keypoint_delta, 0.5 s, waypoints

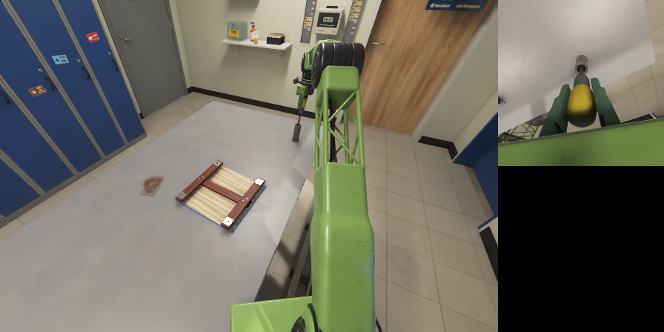R 302 524 1084, -3 100 2, 67 1 74, 34. Base. Head -5 42. Camera 748, 0 67 74, 100 0 0

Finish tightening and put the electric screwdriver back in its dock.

R500556499508500508492500490 E501500
